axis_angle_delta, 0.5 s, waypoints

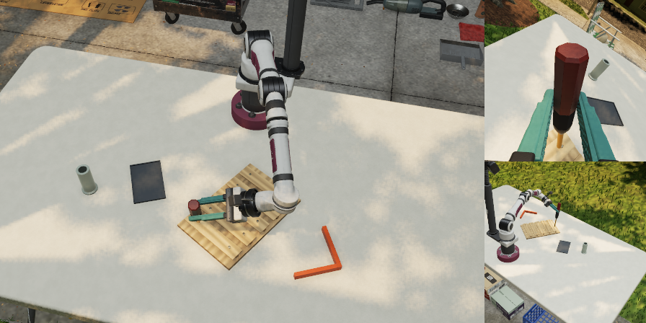R 551 -46 178, 9 -91 -40, -89 -25 38, 28. Camera 1216 227 1241, -62 -14 -77, -23 97 1

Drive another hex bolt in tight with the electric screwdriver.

position: -0.1 6.5 2.8; rotation: 0.29 -0.96 0.01 17.0; gripper: 0.0
